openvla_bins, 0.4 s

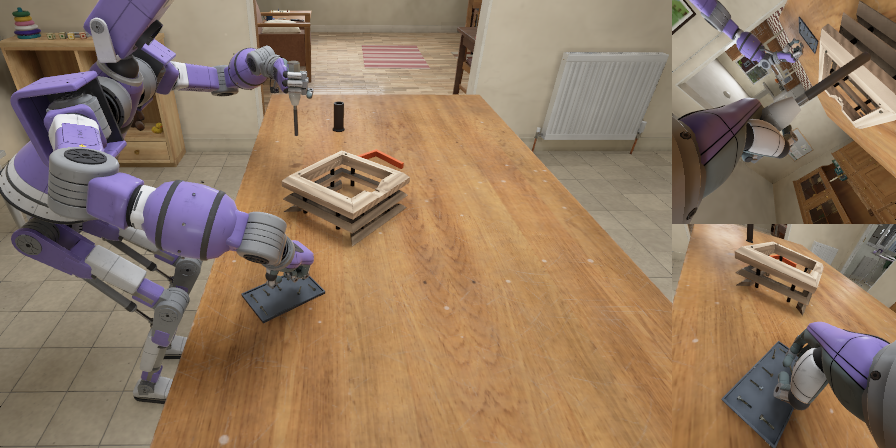R -109 117 898, -24 73 64, 63 -38 68, 3, tips 18 34 106, 19 60 108, 6 43 74, -10 41 66. L -50 -366 1166, 97 18 -15, 23 -57 79, 0, tips 36 -65 102, 20 -37 69, 6 -36 68, -9 -32 64. Base. Camera 638, 1 -83 -56

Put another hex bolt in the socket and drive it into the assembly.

129 139 125 127 191 170 7 128 128 128 128 128 128 128 128 128 128 128 128 126 118 141 129 127 126 0 128 128 128 128 128 128 128 128 128 128 128 128 128 128 128
